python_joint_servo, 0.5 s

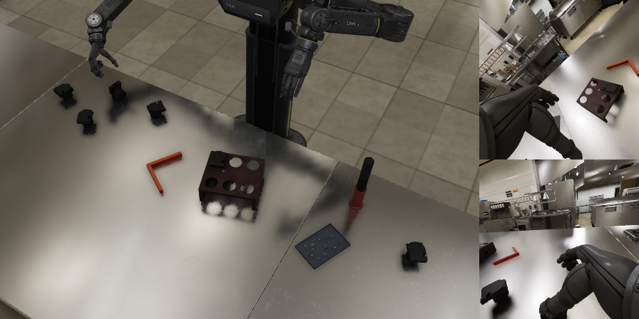R joints -20 65 4 80 140 -47 -35, 431 -436 132, 12 75 -65, 99 -6 11, 70, tips 12 -2 104, 20 80 105, 6 80 106, -8 34 55, -18 33 50. L joints 61 87 -42 131 77 -79 44, 425 326 375, -1 0 -100, -100 0 1, 81, tips 13 10 103, 18 -89 104, 3 -90 105, -11 -90 102, -24 -88 86. Torso joints 766. Base. Camera 1447 742 1326, -56 -33 -76, -50 87 0
right.servo_j([-0.341, 1.136, 0.070, 1.394, 2.443, -0.817, -0.609])
right.gripper.move(0.070)
right.move_thumb(0.012, -0.002, 0.104)
right.move_index(0.020, 0.080, 0.105)
right.move_middle(0.006, 0.080, 0.106)
right.move_ring(-0.008, 0.034, 0.055)
right.move_little(-0.018, 0.033, 0.050)
left.servo_j([1.069, 1.524, -0.727, 2.287, 1.338, -1.372, 0.766])
left.gripper.move(0.081)
left.move_thumb(0.013, 0.010, 0.103)
left.move_index(0.018, -0.089, 0.104)
left.move_middle(0.003, -0.090, 0.105)
left.move_ring(-0.011, -0.090, 0.102)
left.move_little(-0.024, -0.088, 0.086)
torso.move(0.766)
base.move(0.000, 0.000, 0.000)

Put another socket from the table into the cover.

right.servo_j([-0.136, 1.009, -0.047, 1.046, 2.396, -0.969, -0.631])
right.move_thumb(0.012, -0.001, 0.105)
right.move_middle(0.005, 0.080, 0.105)
left.servo_j([1.070, 1.525, -0.726, 2.287, 1.338, -1.373, 0.765])
